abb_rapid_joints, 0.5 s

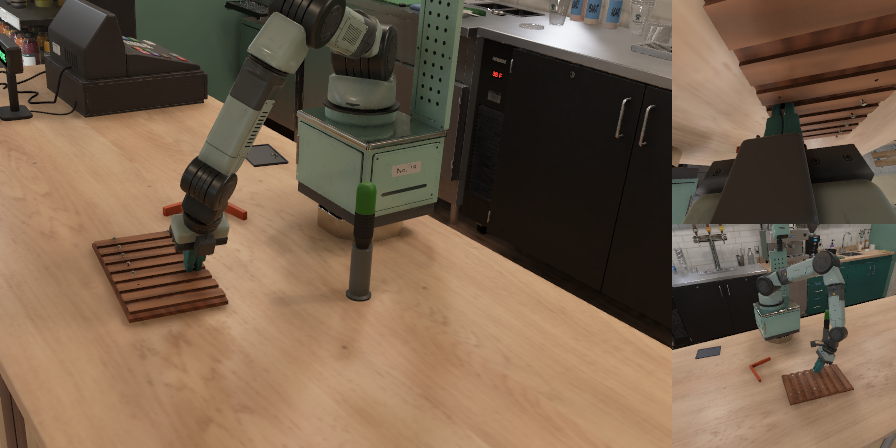R joints -38 64 -22 99 -5 34 -52, 433 49 32, -7 -44 -89, 99 -15 0, 6. Camera 1018 1282 736, -54 -73 -41, -82 57 6
MoveAbsJ [-37.9,63.8,-21.7,99.4,-4.7,34.1,-51.9], vmax, fine, tool0;
g_MoveTo 6.0;

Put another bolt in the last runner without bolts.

MoveAbsJ [-37.7,63.7,-21.5,99.5,-4.7,33.9,-52.1], vmax, fine, tool0;
g_MoveTo 21.0;
